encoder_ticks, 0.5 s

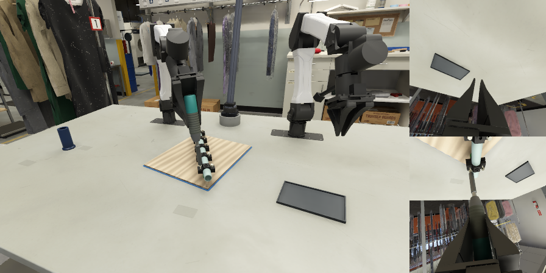R joints 37 19 84 23 86 1, 474 31 179, 60 54 -59, -64 77 5, 31. L joints -22 -14 116 53 88 -4, 313 402 127, 40 13 -91, -31 95 0, 12. Camera 971 268 381, -84 -35 -41, -37 93 -4
2473,2264,3005,2309,3029,2059,31,1793,1893,3369,2647,3053,2004,12

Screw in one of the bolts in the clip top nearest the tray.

2473,2264,3005,2309,3029,2059,21,1793,1893,3369,2647,3053,2004,13
